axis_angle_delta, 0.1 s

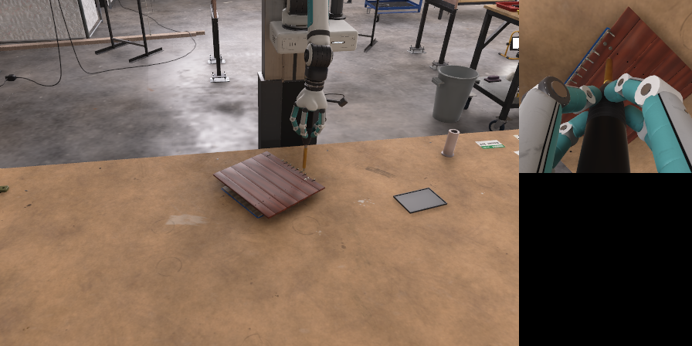R 568 -75 213, 6 -9 -99, 28 -95 10, 27, tips 0 -20 146, 18 -12 146, 16 16 146, -9 21 146, -21 -2 145. Base. Camera 1743 -397 864, -82 11 -56, 14 99 0

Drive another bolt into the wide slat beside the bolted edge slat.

position: 0.8 -0.4 0.3; rotation: 0.14 -0.02 -0.99 21.2; gripper: 1.3; thumb: -0.1 2.3 -1.4; index: -2.9 1.8 -2.2; middle: -2.2 -2.6 -2.3; ring: 1.7 -3.0 -2.4; little: 3.3 0.4 -2.4
base: 0.0 0.0 0.0
